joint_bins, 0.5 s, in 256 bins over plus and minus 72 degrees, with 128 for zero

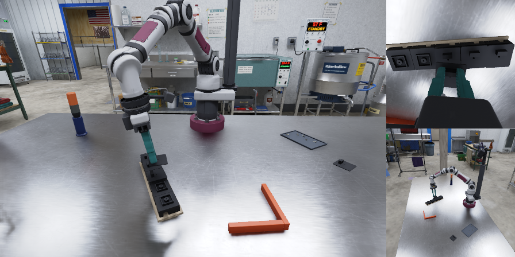R joints 22 49 74 -14 74 26, 444 -151 854, -7 14 -99, -95 -31 2, 17. Camera 896 -5 1137, -91 -7 -40, -7 100 -1

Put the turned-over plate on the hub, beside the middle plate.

121 151 92 120 146 117 39
